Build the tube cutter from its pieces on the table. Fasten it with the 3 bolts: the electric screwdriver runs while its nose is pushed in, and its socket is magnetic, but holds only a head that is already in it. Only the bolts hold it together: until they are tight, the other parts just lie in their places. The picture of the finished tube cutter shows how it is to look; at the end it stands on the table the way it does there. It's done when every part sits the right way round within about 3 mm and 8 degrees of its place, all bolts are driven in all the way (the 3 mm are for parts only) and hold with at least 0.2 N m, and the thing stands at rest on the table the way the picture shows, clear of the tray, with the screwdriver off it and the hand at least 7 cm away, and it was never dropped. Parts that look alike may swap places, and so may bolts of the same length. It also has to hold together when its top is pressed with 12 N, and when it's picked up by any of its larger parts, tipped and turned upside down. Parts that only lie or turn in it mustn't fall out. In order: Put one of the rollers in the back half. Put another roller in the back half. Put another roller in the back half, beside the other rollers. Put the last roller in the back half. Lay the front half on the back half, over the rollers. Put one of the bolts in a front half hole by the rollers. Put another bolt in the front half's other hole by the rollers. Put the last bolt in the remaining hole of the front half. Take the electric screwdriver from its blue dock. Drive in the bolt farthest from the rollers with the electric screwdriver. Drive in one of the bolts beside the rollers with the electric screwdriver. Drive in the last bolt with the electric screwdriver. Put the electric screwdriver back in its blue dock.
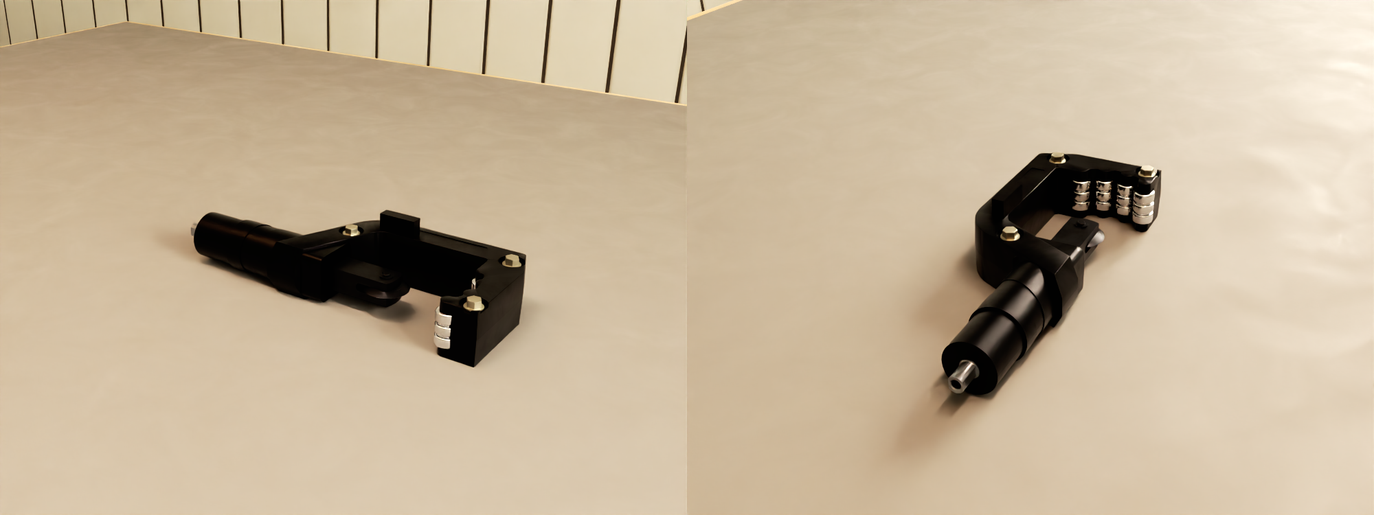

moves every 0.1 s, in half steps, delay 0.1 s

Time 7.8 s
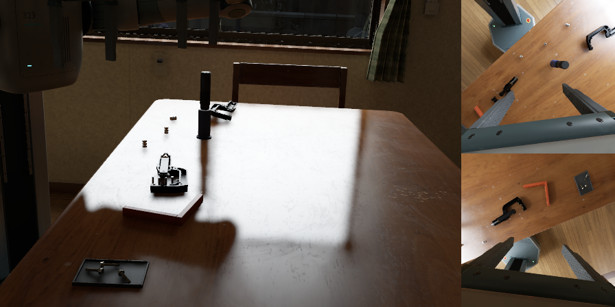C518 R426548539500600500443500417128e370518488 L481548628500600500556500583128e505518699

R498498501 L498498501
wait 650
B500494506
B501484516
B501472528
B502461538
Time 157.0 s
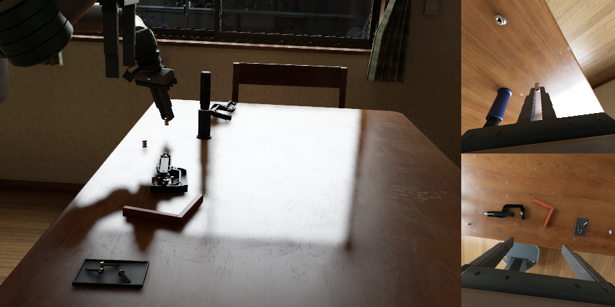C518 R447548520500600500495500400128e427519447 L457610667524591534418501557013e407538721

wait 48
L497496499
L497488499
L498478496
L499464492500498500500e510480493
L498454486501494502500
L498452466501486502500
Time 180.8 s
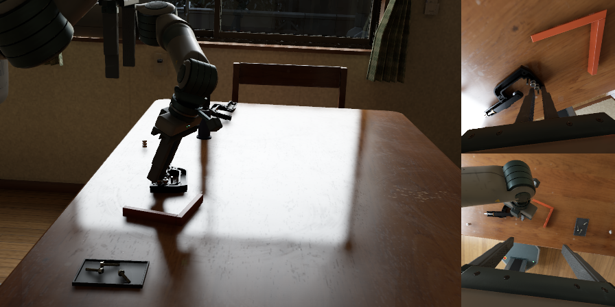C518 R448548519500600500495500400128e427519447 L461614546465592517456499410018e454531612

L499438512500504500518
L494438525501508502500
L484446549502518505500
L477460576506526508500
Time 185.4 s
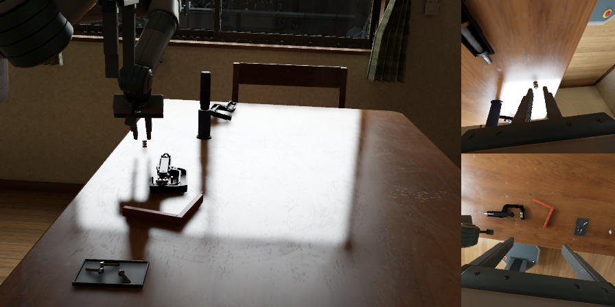C518 R447548520500600500495500400128e427519447 L442614626496575566400501494026e453517652

L502514505
L502516504
L502518504
L501516502
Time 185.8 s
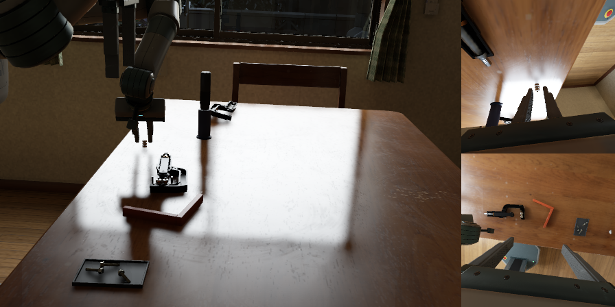C518 R447548520500600500495500400128e427519447 L443616627496575566400501494026e453519653

L500514500e503506492
hold
L498504501
hold
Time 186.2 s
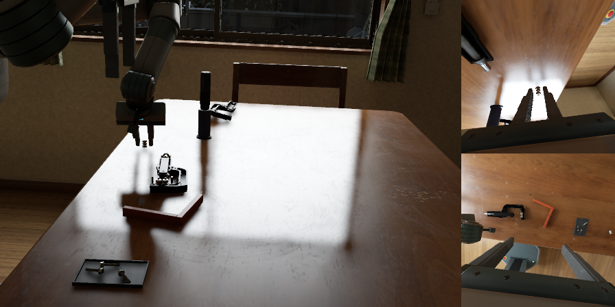C518 R447548520500600500495500400128e427519447 L443619627496575566400501494026e454520652

hold
L498498501500500500474
hold
hold
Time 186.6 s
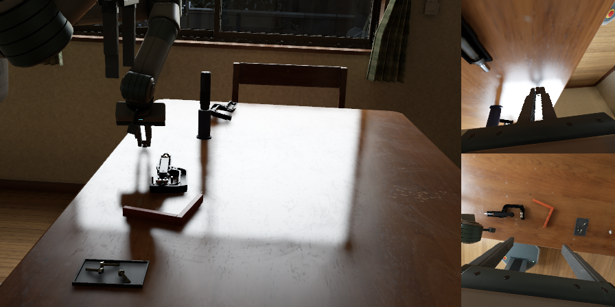C518 R447548520500600500495500400128e427519447 L443619627496575566400501494013e454520652

hold
L498496501
L498490501
L496480502
L495468502
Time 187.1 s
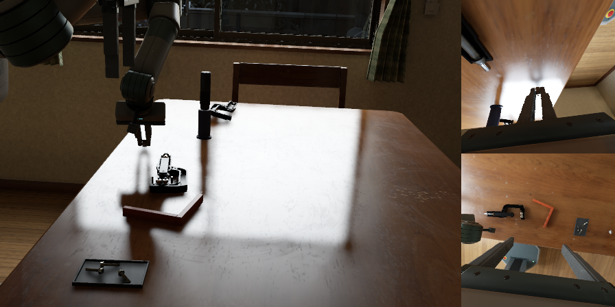C518 R448548520500600500495500400128e427519447 L443618627496575566400501494013e454520652

L495464502
L498468501
L499478498
hold
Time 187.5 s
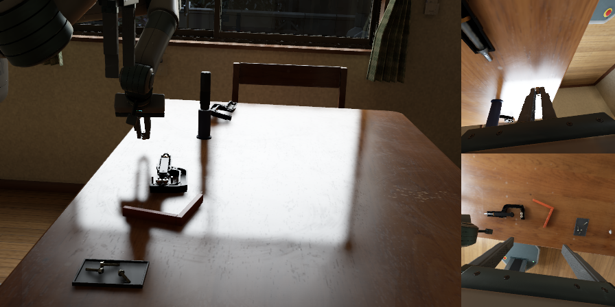C518 R447548520500600500495500400128e427519447 L443613627496575566400501494013e453516653

hold
hold
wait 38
L500498500493500499500
L504498498487500499500
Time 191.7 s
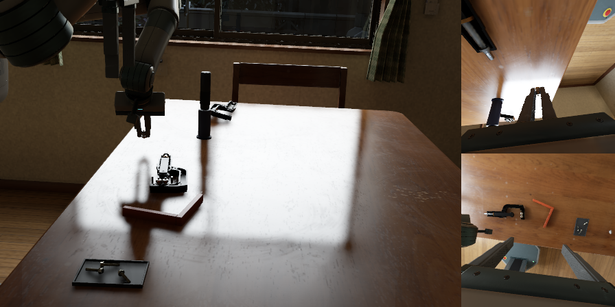C518 R447548520500600500495500400128e427519447 L443612627496575566400501494013e453515653

L505498498475500498500
L507500497466500498500
L506502495459500496500
L506502495455500496500
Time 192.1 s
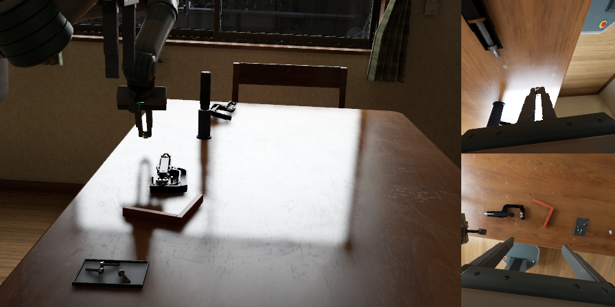C518 R447548520500600500495500400128e427519447 L444612626497584554400501494013e450514662

L506502495455500496500
L506502495453500497500
L506502493453500497500e440514610
L506502495453500497500
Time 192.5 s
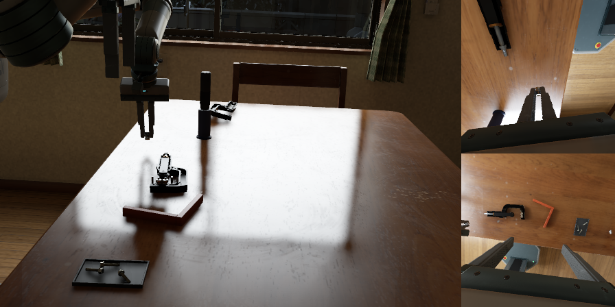C518 R447548520500600500495500400128e427519447 L446613625499596528400501494013e442515681

L506500495453500497500
L506500495453500497500
L508502494455500496500
L508502492455498496500
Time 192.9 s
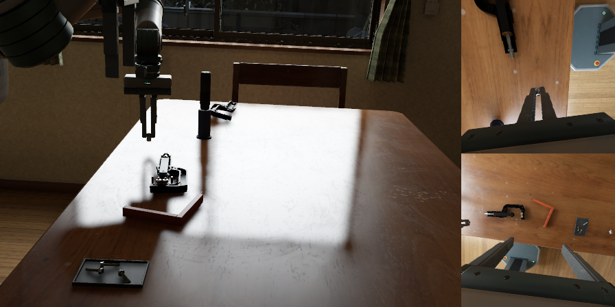C518 R447548520500600500495500400128e427519447 L447613624501600500400501494013e430519701

L508502492453498497500
L508502492452500495500e419540573
L506504493452500495500
L508504492452500495500
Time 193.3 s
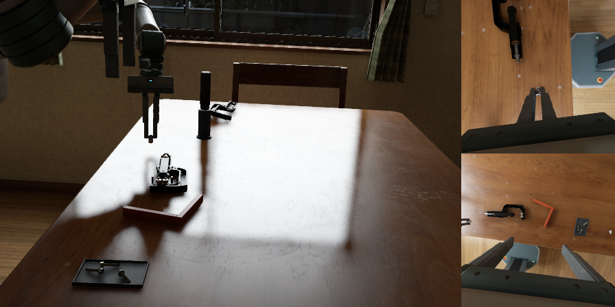C518 R448548520500600500495500400128e427519447 L449614623503596472400501493013e415526715

L506504493453500497500
L506502493453500497500
L506502493453500497500
L506504493455498496500
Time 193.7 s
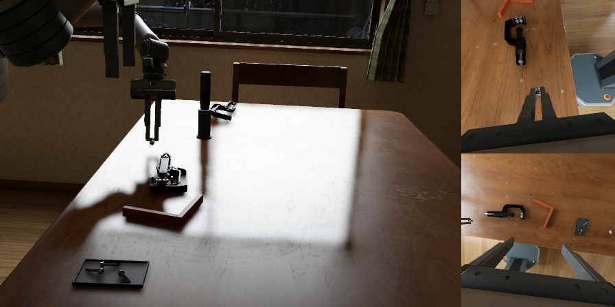C518 R447548520500600500495500400128e427519447 L450615622504584445400500494013e402533724

L506508495461498496500
L505512496470498496500
L503516497481500497500
L500518496488500499500
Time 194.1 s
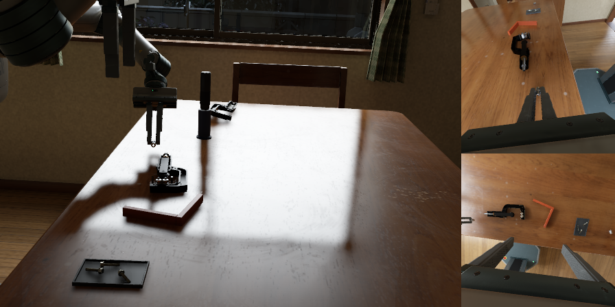C518 R447548520500600500495500400128e427519447 L451617621506569428400501493013e394540728

L499514498
L499510498499500498514
L499504498500500500505
hold
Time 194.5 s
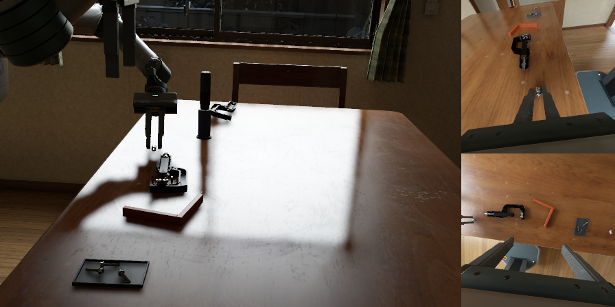C518 R448548520500600500495500400128e427519447 L451620621506567426400501493027e393542728

hold
hold
hold
hold
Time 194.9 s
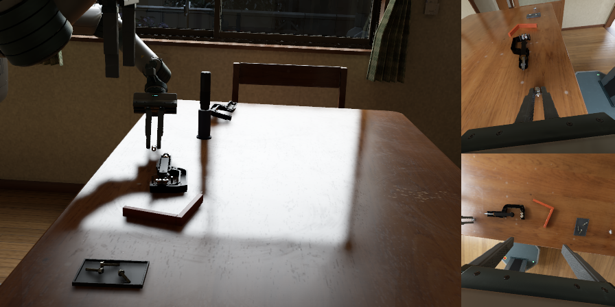C518 R447548520500600500495500400128e427519447 L451620621505566425400500493019e394543728

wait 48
L501496497
L499488498504500498500
L498480496506500499518
L497474497513500501500
L497474497521500502500e525466491
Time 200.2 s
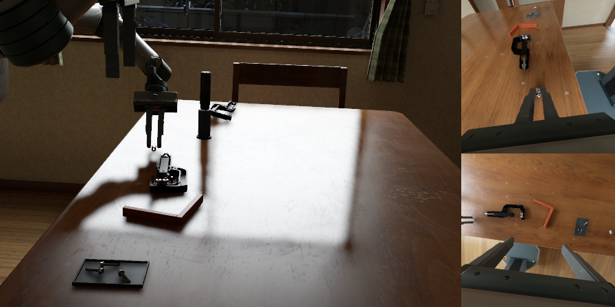C518 R448548520500600500495500400128e427519447 L451618621505568426400501493023e394542728

L499482498531500501500
L500490500538500503500
L500496500545498502500
L500498500545498504500
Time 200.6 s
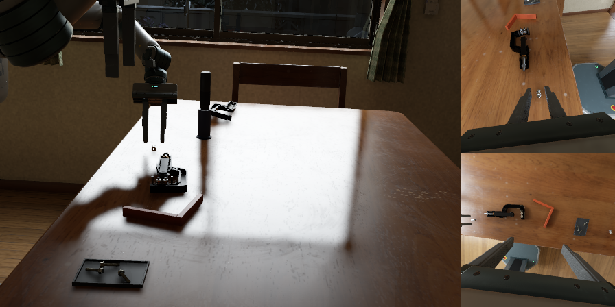C518 R447548520500600500495500400128e427519447 L451615621505579438400501493036e399535726

L499498498547500503500
L499498498547500503500
L499498498547500501500
L499498498547498501500e588456421
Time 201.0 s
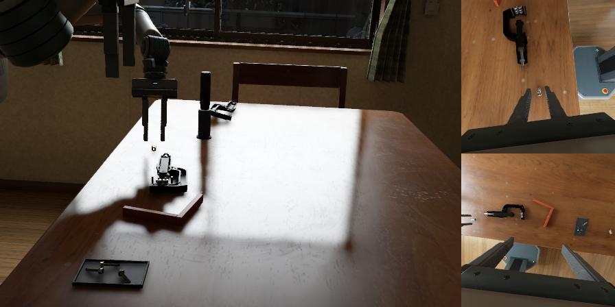C518 R447548520500600500495500400128e427519447 L451615620503593463400501493036e412529718

L499498498545498504500
L498498496545500504500
L498498496545500504500
L497500497547500503500
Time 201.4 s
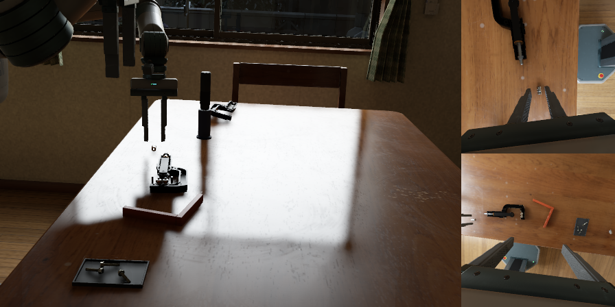C518 R447548520500600500495500400128e427519447 L452615620502599489400501492036e427521704

L497500497547500503500e576468385
L497500497545500504500
L499500498545500504500
L499498498545498504500
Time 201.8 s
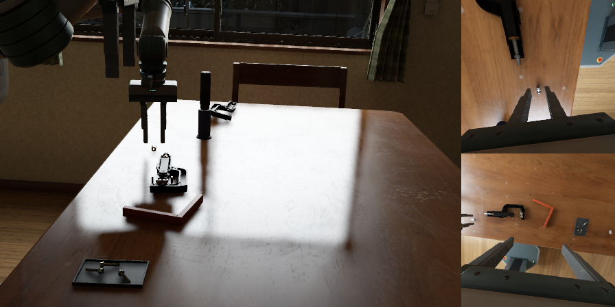C518 R447548520500600500495500400128e427519447 L451615620500598518400501492036e440516685

L499500498543500503500
L497498497536500502500
L497498499527500501500
L498498501518500501500
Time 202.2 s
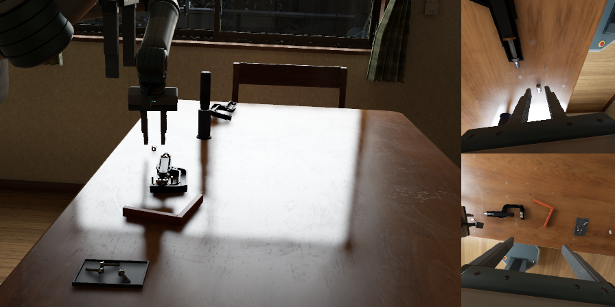C518 R448548520500600500495500400128e427519447 L452616619497591542400501492036e449514665

hold
hold
hold
hold
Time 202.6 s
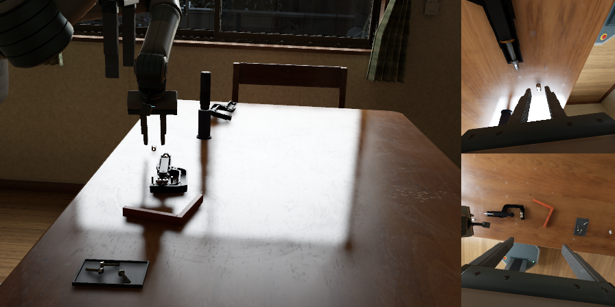C518 R447548520500600500495500400128e427519447 L452615619497587549400501492036e451515659

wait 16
L498500501500500500490
L496502502
L496506502
L495508502
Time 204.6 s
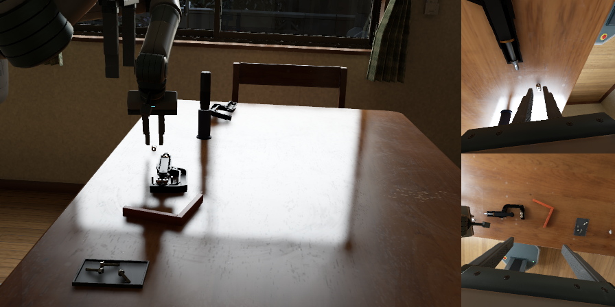C518 R447548520500600500495500400128e427519447 L452616619497587549400501492026e451515659

L497510503e504504494
L497512503
L500512500500500500500
L497512499
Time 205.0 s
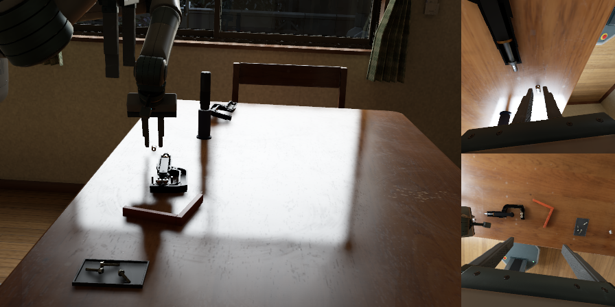C518 R448548520500600500495500400128e427518447 L451618620497587549400501492026e451515659

L499510498
L498510501
L496512502
L496512502
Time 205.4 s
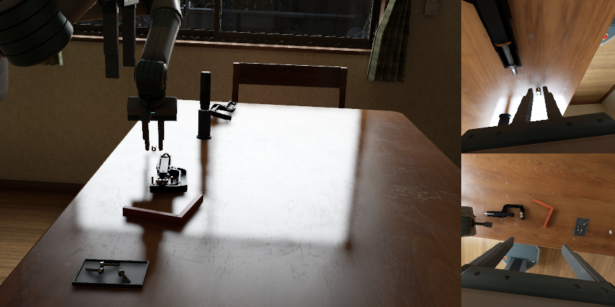C518 R448548520500600500495500400128e427518447 L451620619497587549400501492026e452517658

L498512501
L498498501
hold
hold
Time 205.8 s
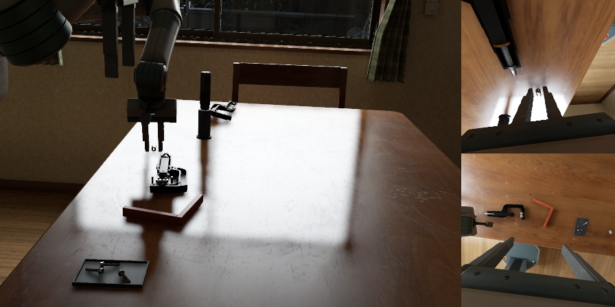C518 R447548520500600500495500400128e427518447 L451620619497587550400501492026e452518658

hold
hold
hold
hold
